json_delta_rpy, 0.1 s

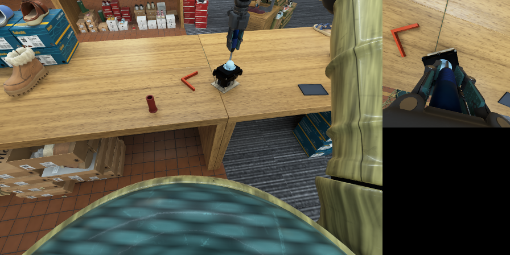R 989 -172 234, 0 0 -100, 20 -98 -1, 31. Base. Camera 122 4 657, 59 3 -81, 6 -100 0

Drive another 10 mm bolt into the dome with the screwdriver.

{"arm": {"position": {"x": -0.1, "y": 0.1, "z": 0.9}, "grip": 0.00}}
